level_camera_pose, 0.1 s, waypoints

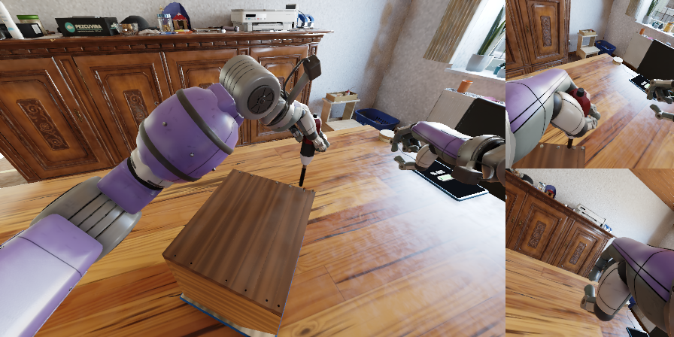R 328 264 384, -15 85 51, -4 -52 85, 2, tips 18 34 107, 18 59 108, 6 43 74, -10 41 66. L 148 227 369, 66 73 -14, -12 -8 -99, 0, tips 15 -41 122, 23 -47 125, 6 -46 121, -11 -43 55. Base. Head -3 38. Camera 567, 0 62 79, 100 0 0
R582566346485585551496448585002t500500500i500500500m500500500r500500500 L537557342566573486488492401000t500500500i500500500m500500500r500500500 B500500500 E500500

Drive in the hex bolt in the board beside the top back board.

Rm500500499 L539557342566573485488491401000t502473488i494518491m498514488r500500502 E501500
